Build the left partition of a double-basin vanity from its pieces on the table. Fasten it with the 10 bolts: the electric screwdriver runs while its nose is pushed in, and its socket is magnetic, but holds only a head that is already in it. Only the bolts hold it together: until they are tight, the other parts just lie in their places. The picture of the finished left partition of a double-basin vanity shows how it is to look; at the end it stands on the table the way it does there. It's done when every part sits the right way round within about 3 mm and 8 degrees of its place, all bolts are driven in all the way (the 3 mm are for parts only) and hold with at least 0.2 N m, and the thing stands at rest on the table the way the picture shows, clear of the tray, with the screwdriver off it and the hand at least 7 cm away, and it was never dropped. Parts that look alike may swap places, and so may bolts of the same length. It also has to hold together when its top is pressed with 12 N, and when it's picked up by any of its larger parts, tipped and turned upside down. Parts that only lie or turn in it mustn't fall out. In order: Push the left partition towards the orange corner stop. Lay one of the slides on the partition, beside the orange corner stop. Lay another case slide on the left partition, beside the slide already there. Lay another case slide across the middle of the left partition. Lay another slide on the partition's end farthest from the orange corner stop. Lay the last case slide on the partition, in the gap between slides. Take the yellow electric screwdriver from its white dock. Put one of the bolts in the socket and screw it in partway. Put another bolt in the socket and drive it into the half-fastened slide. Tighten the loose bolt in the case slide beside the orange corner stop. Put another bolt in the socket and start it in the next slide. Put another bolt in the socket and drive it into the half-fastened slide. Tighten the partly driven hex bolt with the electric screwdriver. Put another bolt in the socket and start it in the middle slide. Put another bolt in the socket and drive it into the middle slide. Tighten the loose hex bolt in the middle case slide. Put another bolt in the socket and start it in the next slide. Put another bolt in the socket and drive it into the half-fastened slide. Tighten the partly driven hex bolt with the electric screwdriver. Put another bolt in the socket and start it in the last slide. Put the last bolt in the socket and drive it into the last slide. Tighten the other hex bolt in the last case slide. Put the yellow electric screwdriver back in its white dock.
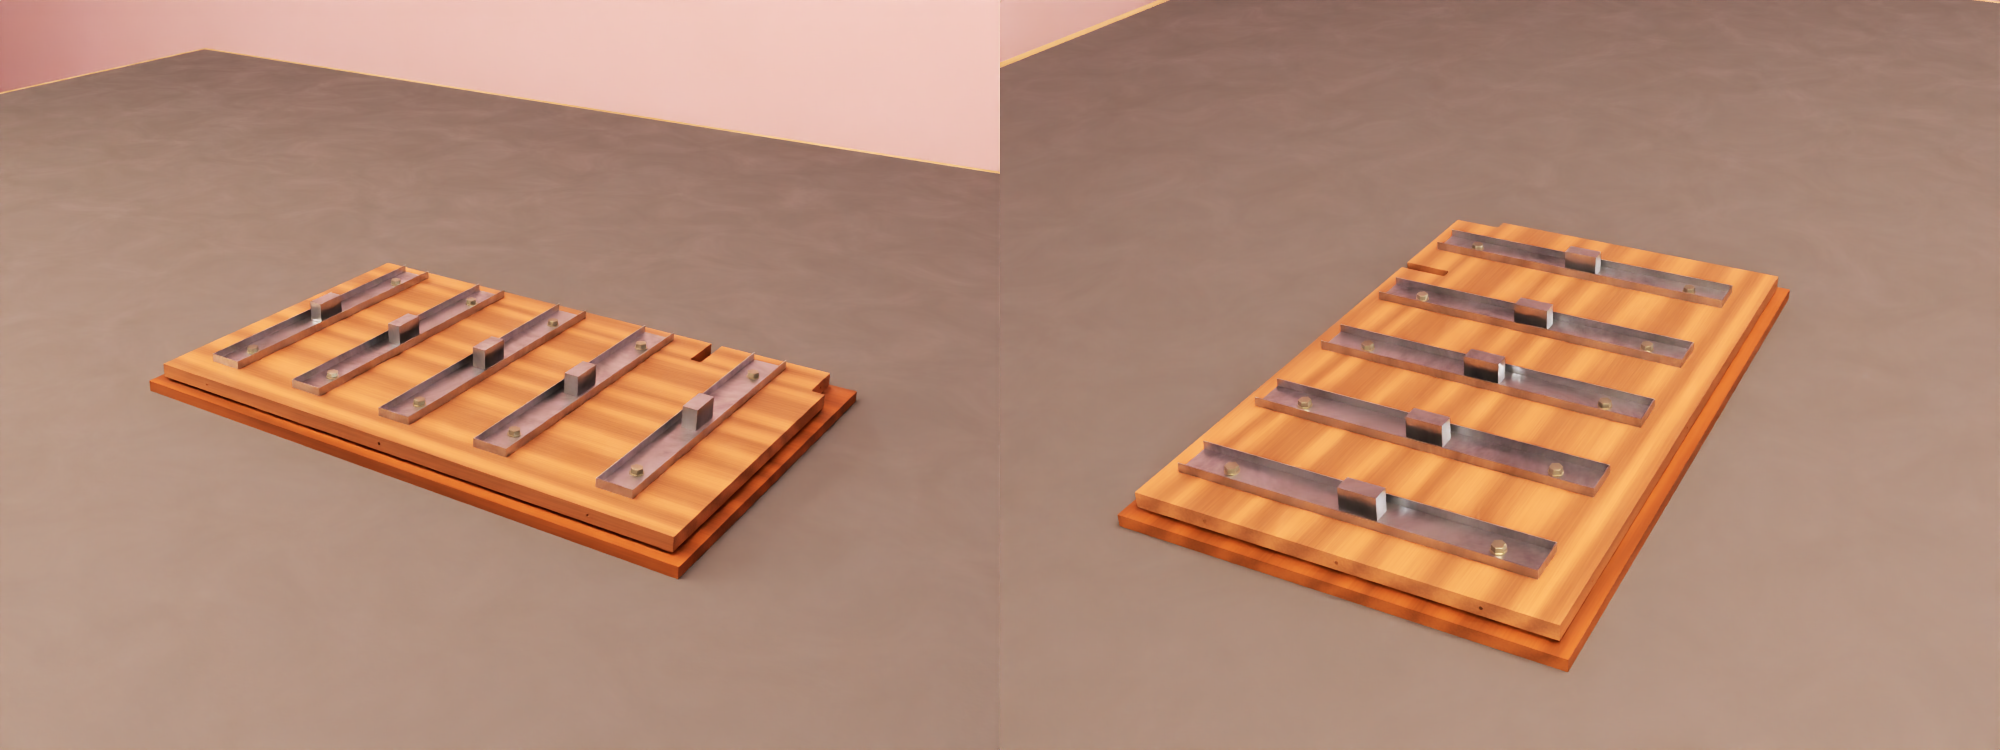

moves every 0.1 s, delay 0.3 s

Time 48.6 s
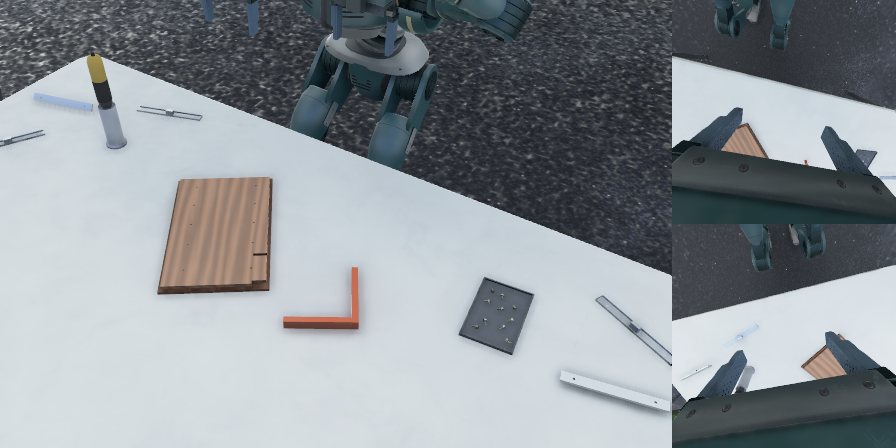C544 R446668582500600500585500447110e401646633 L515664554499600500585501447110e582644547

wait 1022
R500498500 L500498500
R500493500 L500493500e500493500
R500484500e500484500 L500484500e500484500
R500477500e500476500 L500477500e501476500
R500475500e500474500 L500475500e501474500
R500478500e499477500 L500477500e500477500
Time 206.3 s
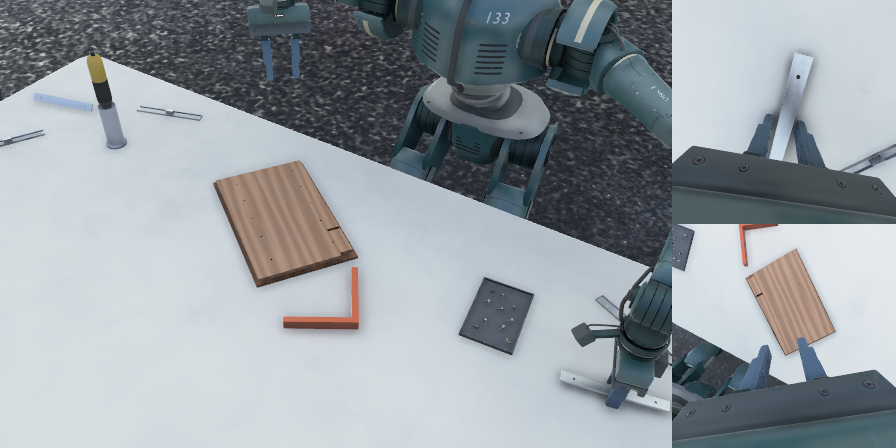C544 R476666524505595470401501486038e450641606 L614733395500600499534501594030e649660459

L500500500
L500500500500500500496
hold
L500500500500500500496
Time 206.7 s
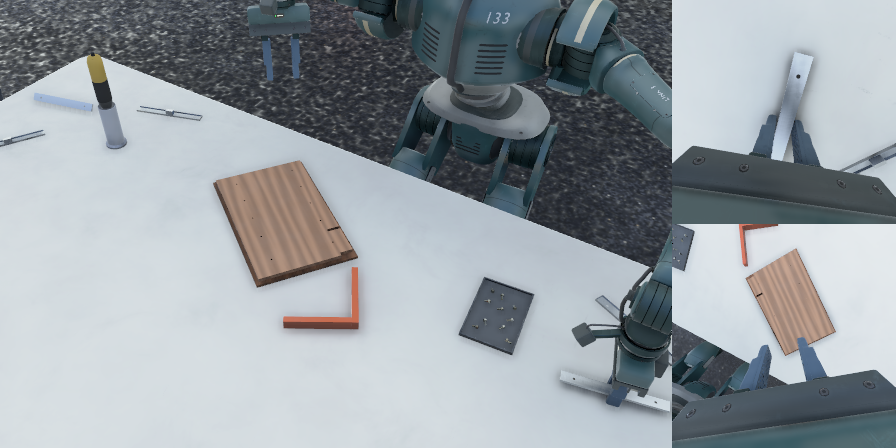C544 R476666524505595470401501486038e450641606 L614733395500600499534501594022e650660459

hold
hold
hold
hold
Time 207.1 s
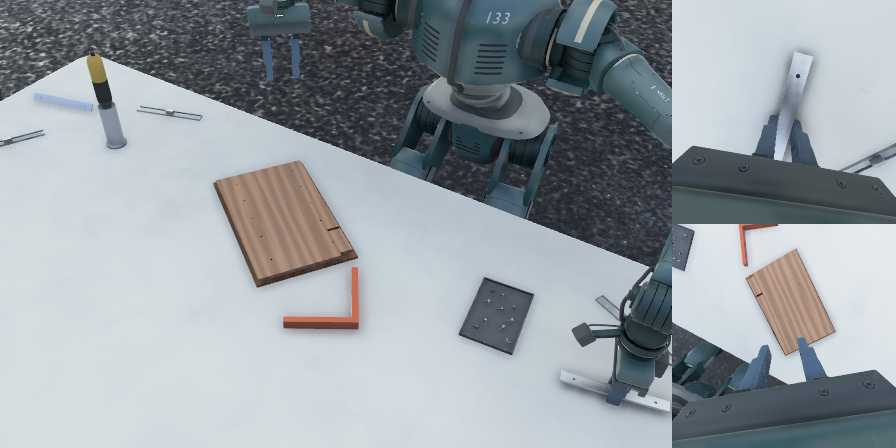C544 R476666524505595470401501486038e450641606 L614733395500600499534501594018e650660459

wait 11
R500500500500500500496 L500499500
R501502498500501499500 L499495500
R503504496500502498500 L499488500
R506508493499504496500 L499477501500499500500
R508511490499506494500 L499468502500497500500
R510514487498508491500 L494462506501491500500
R512516484497509489500 L487463513501484501500
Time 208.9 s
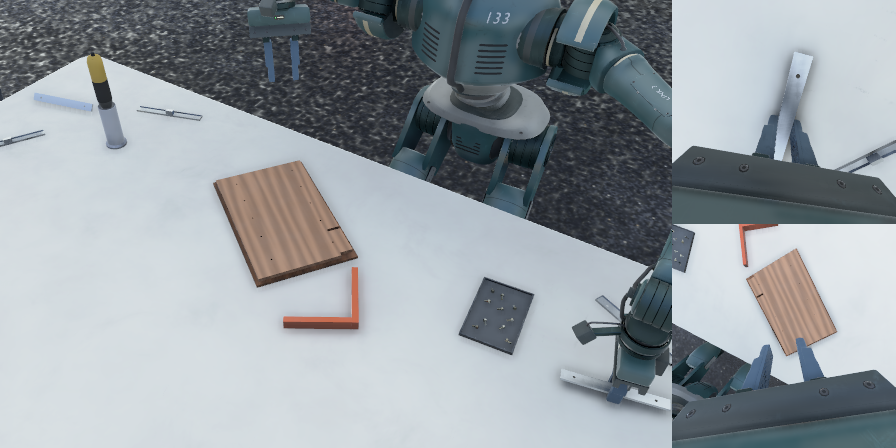C544 R477666524505595470401502488034e450641606 L614731395500600499534501594018e650659459

R513518483497509487500 L477474521502478503500
R513517483497508486500 L471486528504476504500
R513516482497507485500 L465494532506476505500
R513515482497507484500 L464496534506477506500
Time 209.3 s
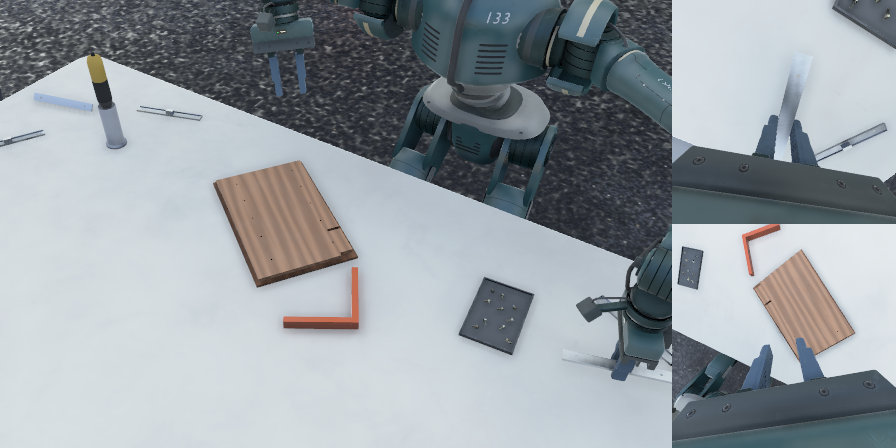C544 R481672518513593467401513498034e449643604 L611716398499600499522501598018e653653460

R513515483497506484500 L463497536507478507500
R513515484497506483500 L463498537509479507500e501499501
R512514484497505483500 L463498536511480508500
R511514485497505483500 L463498535512481509500
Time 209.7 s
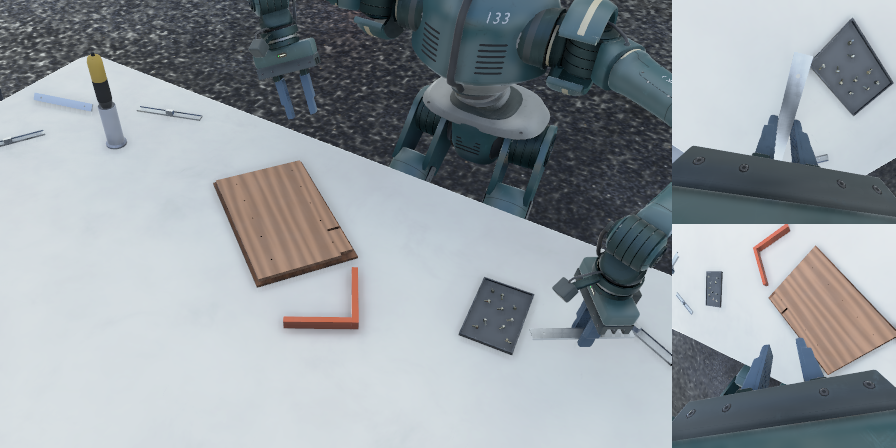C544 R487679511529588461406534508034e449647602 L598712410491600504488495599018e655653461

R512513485497504483500 L463498535512482510500
R513512484497503482500 L463497536513483511500
R513512483497503482500 L463497536515485511500
R513512484497503482500 L463496535516486512500e499505499
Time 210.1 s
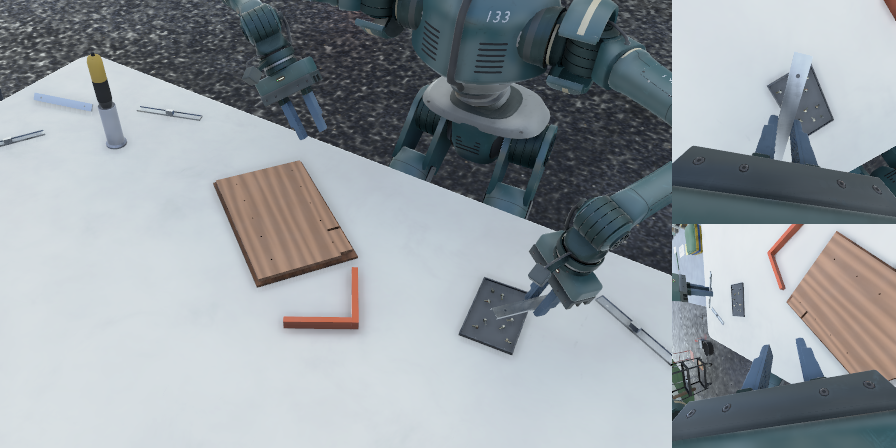C544 R492685504546577455418556513034e448651601 L583712425478597513462479590018e655653461

R512512485497502482500e500515492 L462496535517487512500
R511512486497501482500 L462495535517489513500
R511511486497501482500 L462495535518491514500
R512513487497501482500 L464497534519492515500
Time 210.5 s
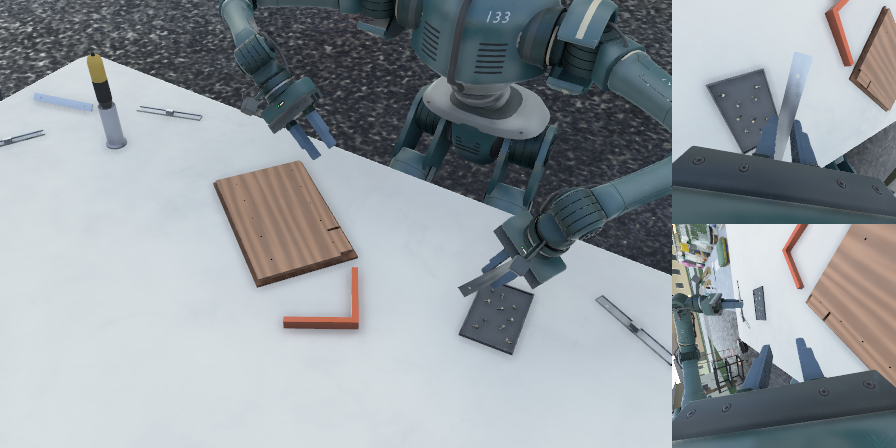C544 R498690498561561450436576514034e448657598 L567711440459588525449455573018e655656461

R511511487496500482500 L464495534519493516500
R510511487496500482500 L465494534519494516500
R510511487496500482500 L465493534518495517500
R511510486495499482500 L466493534518496518500
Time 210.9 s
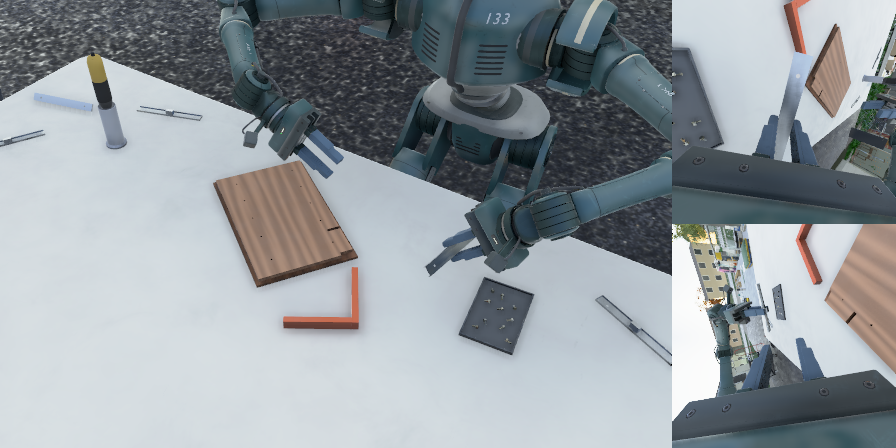C544 R502695492574541447458590512034e449665594 L551709455439569538451429551018e653660460

R512509485495499483500 L467493534518498519500
R513509485495499485500 L467493533517499520500
R514506486496499489500 L471494528515499519500
R515504489498499493500 L477494522512499516500
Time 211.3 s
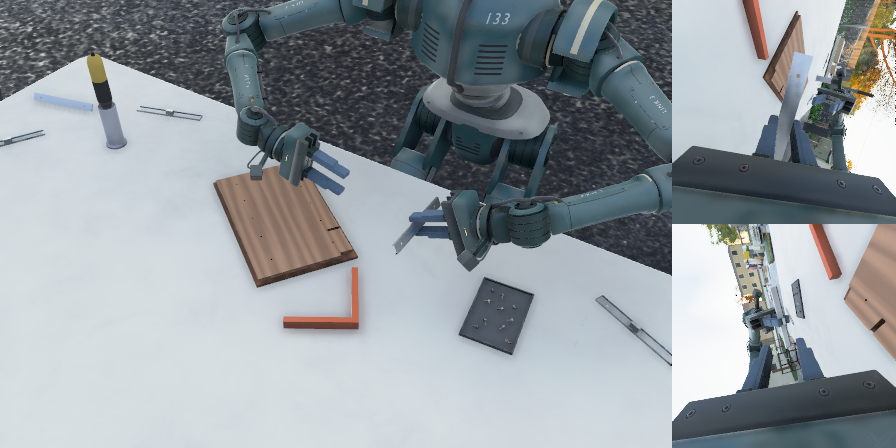C544 R507700486582517446483598506034e452678589 L536706469422541548468409526018e650670461

R512501492 L485496514508499511500
R508500495 L491497509505500506500
R504499498 L496498505502500503500
hold
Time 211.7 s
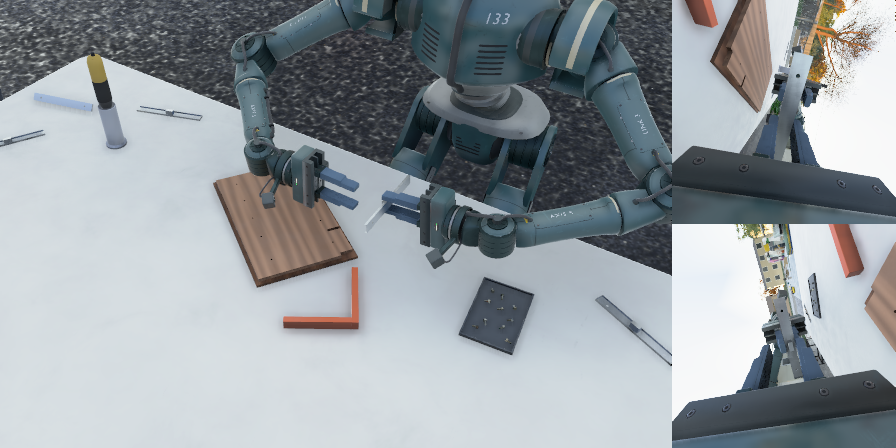C544 R513702480585500447500600500034e456688583 L524704481416508553493400505018e643687464

L500500500
hold
R500500500
hold
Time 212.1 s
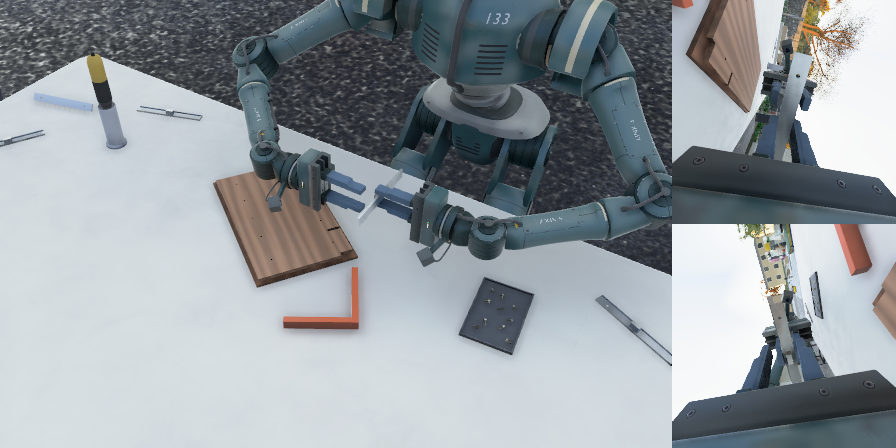C544 R515702479585500447500600500034e457688581 L522703484415501553499400501018e641691466

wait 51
R501500499499500500500
R503501498
R505502496499499499500
R506502496499499499500
R506501496499499499500
R506501496
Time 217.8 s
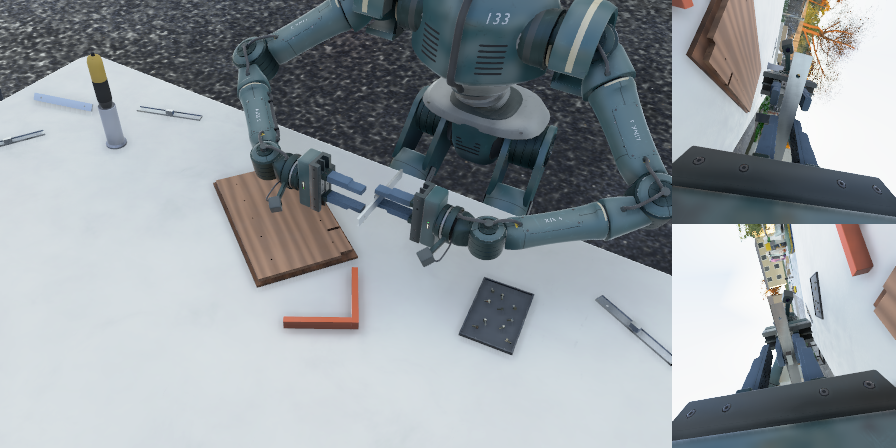C544 R515702479585500447500600500034e457689581 L522703484415501553499400501018e641691466

R506500496
R506500496
R504500496
hold
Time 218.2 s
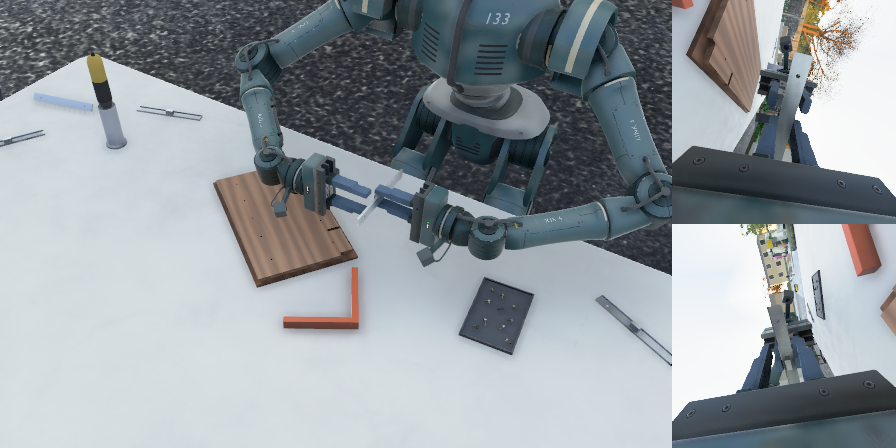C544 R518703477585498448502600498034e459690579 L522703484415501553499400501018e641691466

R501500499
R501500500499500500494
hold
hold
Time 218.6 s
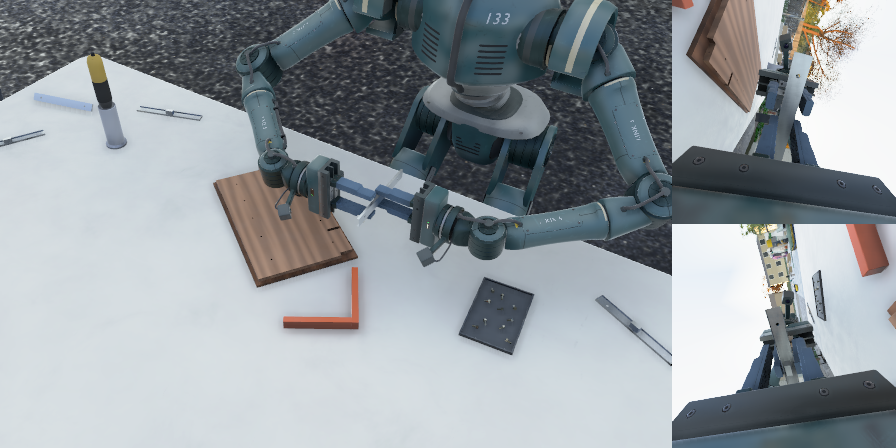C544 R520703476585498448502600499034e459691577 L522703484415501553499400501018e641691466

R500500500500500500494
hold
R500500501500500500494
hold
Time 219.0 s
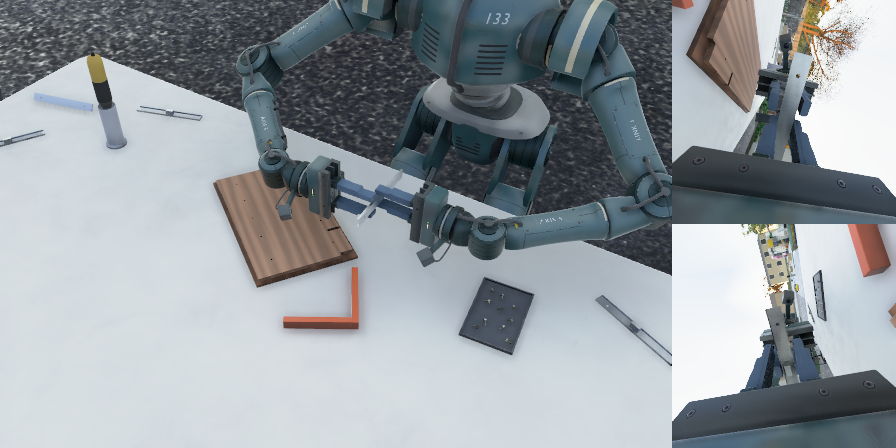C544 R520703475585497448502600498028e459691577 L522703484415501553499400501018e641691466

R500500500500500500494
R500500500
hold
hold
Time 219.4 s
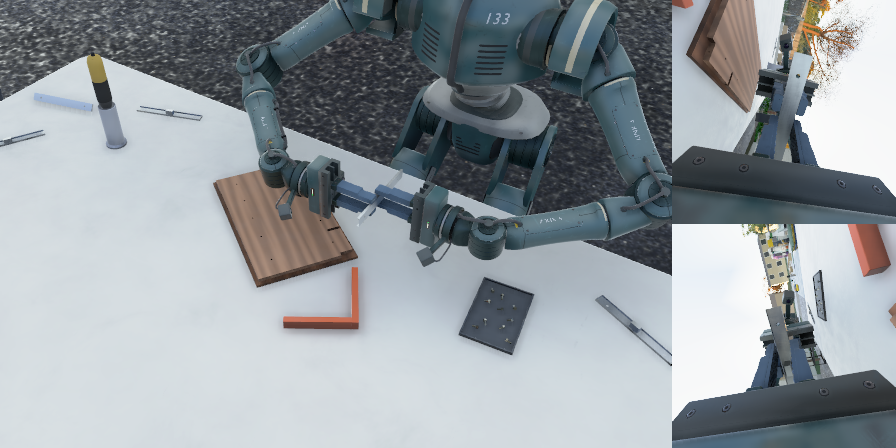C544 R520703476585497448502600498018e459691577 L522703484415501553499400501018e641691466

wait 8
L500500500500500500517
hold
hold
hold
hold
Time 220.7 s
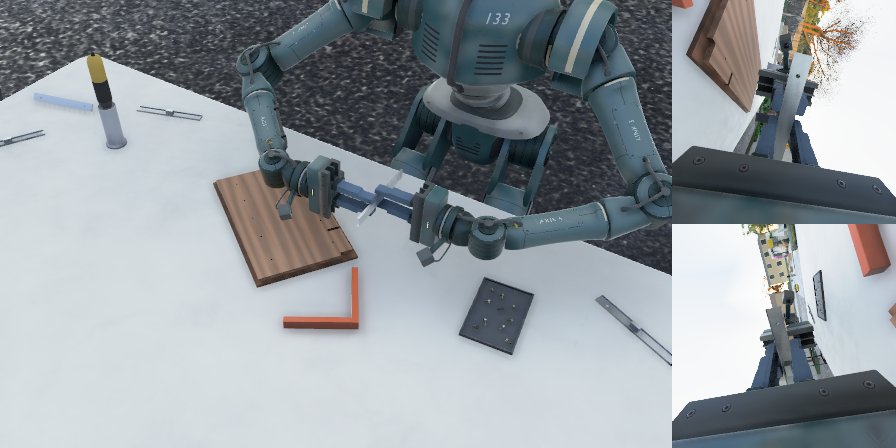C544 R520703476585497448502600498018e459691577 L522703484415501553499400501024e641691466

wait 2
L502500498
L505500496
L511500492
L517500490
L522500487
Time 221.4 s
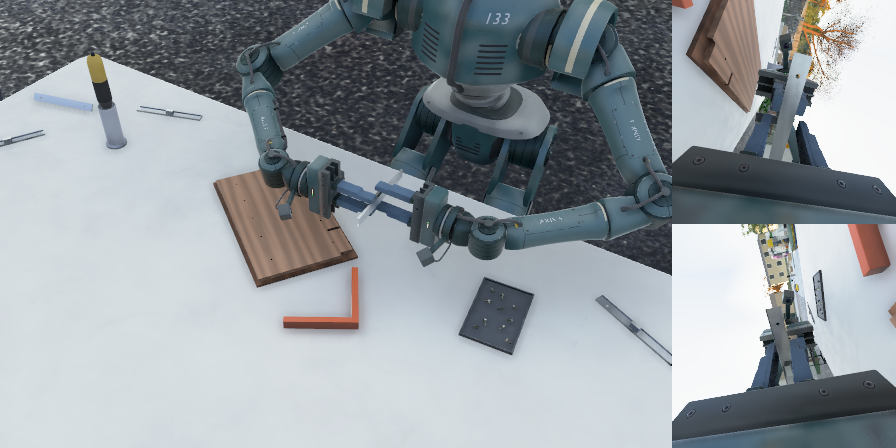C544 R520703476585498448501600498018e459691577 L522703483415501553499400501035e641691466

L524500485
L518500488
L509500495
hold
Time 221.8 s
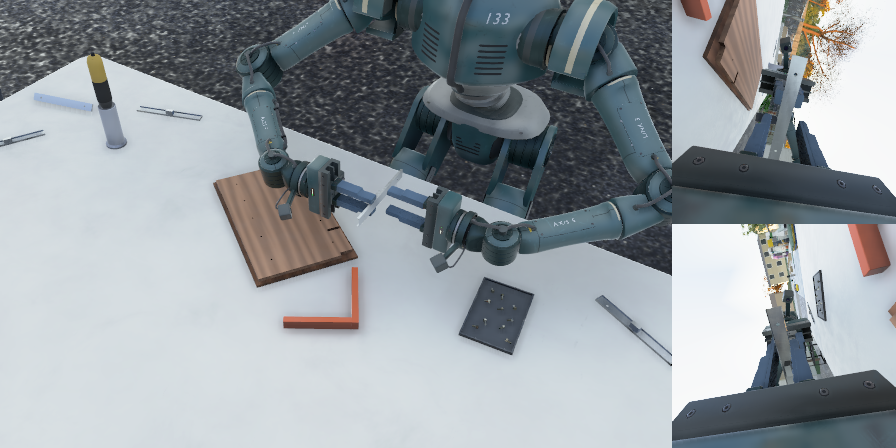C544 R520703476585498448501600498018e459691577 L528703479415501553499400501035e647690467

hold
hold
hold
hold
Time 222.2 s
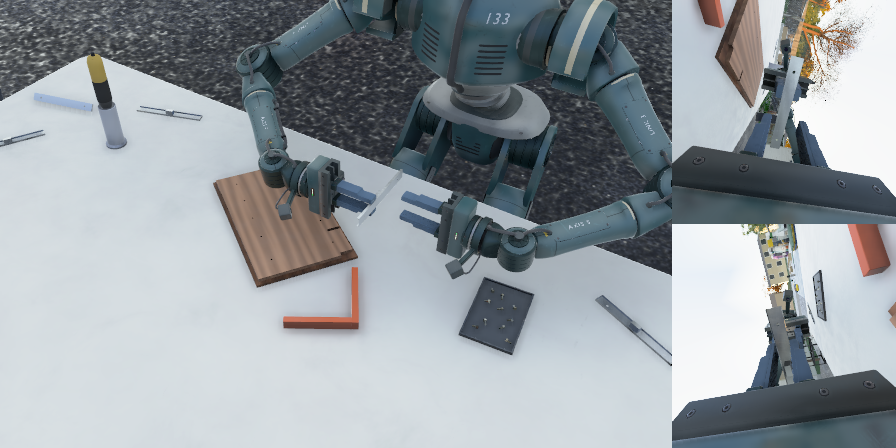C544 R520703476585498448501600498018e459691577 L533703476415501553499400501035e650688468

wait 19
R500501500502500502500 L501500498
R499502500503500505500 L503500497
R497503499506500510500 L508499494499500499500
R495506499509500515500 L513499492498500498500
R493508499512500522500 L516496492495499495500
R491511500514499528500 L517494493491498492500
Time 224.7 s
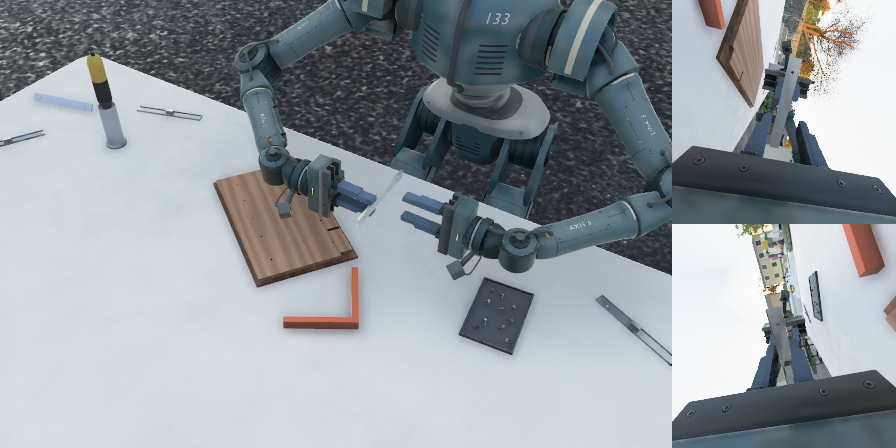C544 R520704476585503448497600501018e458690577 L534703476415501553499400501035e650688468

R488511500514498532500e490439479 L517491494488498489500
R486511500513496533500 L516491494486499488500e516466496
R485510501510493533500 L515490494486500488500
R484509501508490533500 L514489494485500489500
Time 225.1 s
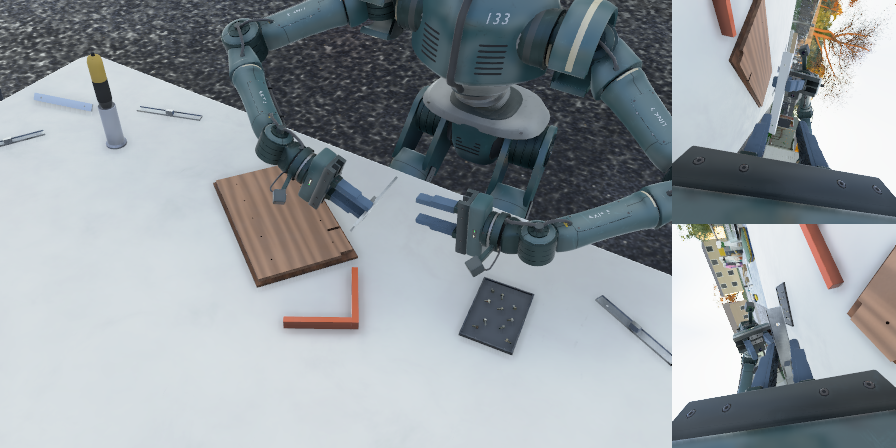C544 R516708475578540452464592517018e453674573 L541701472415514550490401510035e656682467

R483509501506487532500 L514489494485500489500
R483507501505483530500 L515488494485500489500
R484506501503479528500 L515488495485501489500
R486505500502476525500 L515488495484501490500
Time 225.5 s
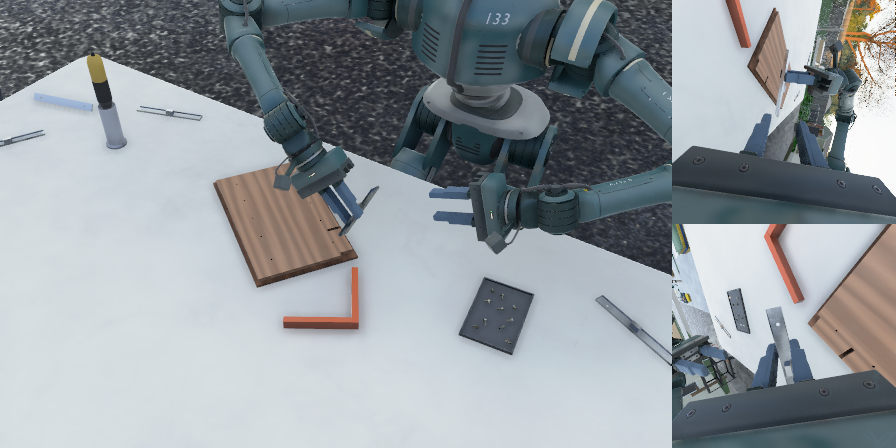C544 R510712476555577468425562521018e454652563 L547697470419538544474408530035e662669466

R487505500501473522500 L515488494484502490500
R487505501501471519500e513490482 L515487494485502490500
R488504500501469516500 L515487494485503490500
R489503500501468513500 L516487494485503490500
